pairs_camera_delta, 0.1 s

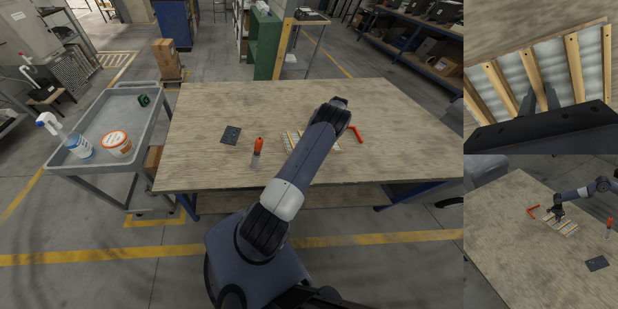R 488 -92 894, 0 60 80, 100 -4 3, 21. Base. Camera 688, 0 -60 -80

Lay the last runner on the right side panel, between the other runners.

position x=+1 y=+2 z=+2 grip=-21 | base forward=+0 left=+0 turn_left=+0.0
